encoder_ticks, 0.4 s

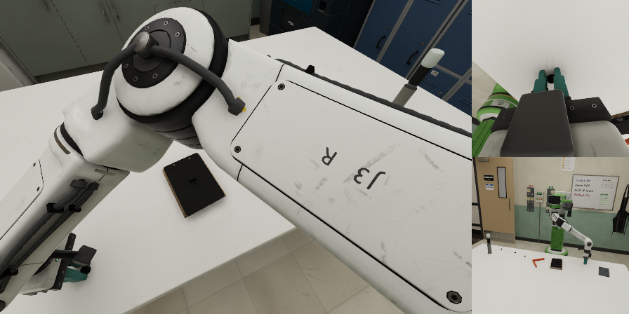R joints -16 94 -121 88 96 -59 25, 726 431 12, 0 0 -100, 97 -25 0, 17. Torso joints 356. Base. Head -25 52. Camera 510 163 511, 56 -26 -79, -42 -91 0
1871,3112,672,3046,3136,1374,2338,17,356,0,0,2048,1764,2639

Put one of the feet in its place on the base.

1915,3145,692,3079,3153,1356,2318,10,357,0,0,2048,1764,2640
